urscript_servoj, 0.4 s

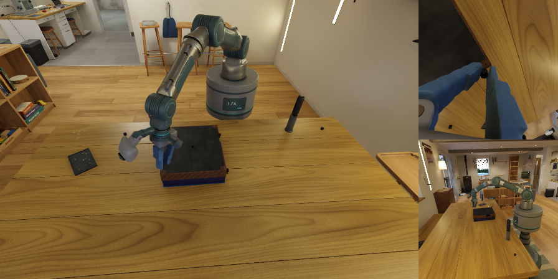R joints 30 62 57 -3 50 107, 697 -393 889, 14 -13 -98, 70 -69 19, 14. Torso joints 208. Base. Camera 1202 -250 1467, -74 7 -67, 7 100 2
servoj([0.5181, 1.0906, 0.9962, -0.0604, 0.8648, 1.8643])
rq_move(214)
set_torso([0.208])
set_base([0.000, 0.000, 0.0000])

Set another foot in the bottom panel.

servoj([0.5107, 1.1257, 0.9567, -0.0619, 0.8699, 1.8723])
rq_move(223)
set_base([0.000, 0.000, 0.0003])
